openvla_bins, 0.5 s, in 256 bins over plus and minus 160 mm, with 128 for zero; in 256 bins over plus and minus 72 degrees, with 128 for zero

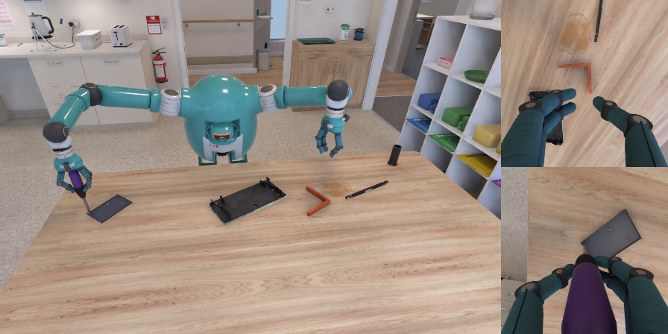R -652 80 1125, 2 84 54, 92 -23 33, 24, tips 0 -20 144, 12 22 145, -12 20 146. L 293 -60 1120, 0 84 55, 53 47 -71, 24, tips 0 21 145, 12 -20 147, -12 -20 147. Base. Camera 1586, 0 -84 -55

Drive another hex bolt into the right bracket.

165 126 119 140 80 130 19 128 128 128 128 128 128 128 128 128 128 128 128 128 128 128 49 128 128 128 128 128 128 128 128 128 128 128 128
